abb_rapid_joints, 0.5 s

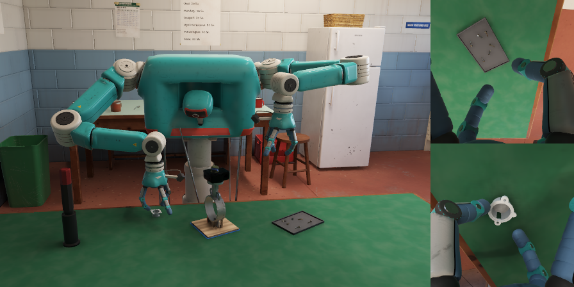R joints 49 42 -74 117 57 -86 141, 324 -161 41, -1 -1 -100, 53 -85 1, 39, tips 0 -26 123, 96 0 109, 0 26 123, -96 0 109. L joints 78 71 -73 129 -87 83 -57, 353 247 236, 0 0 -100, -66 -75 0, 33, tips 0 23 123, 96 0 109, 0 -23 123, -94 0 111. Torso joints 479. Base. Camera 1522 -62 587, -96 8 -27, 8 100 1
T_ROB_R: MoveAbsJ [49.3,42.5,-74.0,117.1,56.9,-86.0,140.9], vmax, fine, tool0;
T_ROB_R: g_MoveTo 38.9;
T_ROB_R: Set_thumb [0.0,-26.3,123.1];
T_ROB_R: Set_index [96.2,0.0,108.6];
T_ROB_R: Set_middle [0.0,26.0,123.3];
T_ROB_R: Set_ring [-95.9,0.0,108.6];
T_ROB_L: MoveAbsJ [77.6,71.3,-73.1,128.9,-87.1,83.0,-57.2], vmax, fine, tool0;
T_ROB_L: g_MoveTo 32.9;
T_ROB_L: Set_thumb [0.0,23.0,122.9];
T_ROB_L: Set_index [95.8,0.0,108.8];
T_ROB_L: Set_middle [0.0,-23.3,123.1];
T_ROB_L: Set_ring [-93.9,0.0,110.6];
Set_torso [478.8];
Set_base [0.0,0.0,0.0];

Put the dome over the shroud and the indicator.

T_ROB_R: MoveAbsJ [48.2,41.1,-76.6,113.5,54.4,-82.8,140.1], vmax, fine, tool0;
T_ROB_R: Set_index [96.3,0.0,108.8];
T_ROB_R: Set_middle [0.0,26.1,123.2];
T_ROB_R: Set_ring [-95.7,0.0,109.0];
T_ROB_L: MoveAbsJ [77.8,71.4,-73.0,128.9,-86.8,83.2,-57.2], vmax, fine, tool0;
T_ROB_L: Set_thumb [0.0,22.5,122.9];
T_ROB_L: Set_index [95.9,0.0,108.7];
T_ROB_L: Set_middle [0.0,-23.0,123.0];
T_ROB_L: Set_ring [-96.4,0.0,108.3];
Set_torso [476.9];
Set_base [0.1,0.0,0.0];
